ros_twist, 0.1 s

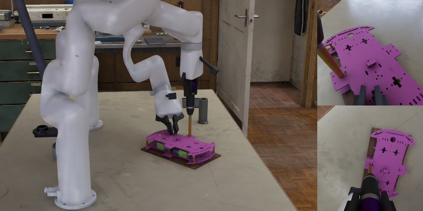R 461 30 238, 0 2 -100, -59 -81 -2, 31. L 400 71 76, 16 -75 -64, -98 -21 0, 12. Camera 208 -1636 709, 8 95 -30, 100 -8 0

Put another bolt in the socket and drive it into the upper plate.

right_twist: {linear: {x: 0.000, y: 0.000, z: 0.000}, angular: {x: 0.00, y: 0.00, z: 0.00}}
right_gripper: {position: 0.019}
left_twist: {linear: {x: 0.000, y: 0.000, z: 0.000}, angular: {x: 0.00, y: 0.00, z: 0.00}}
left_gripper: {position: 0.012}
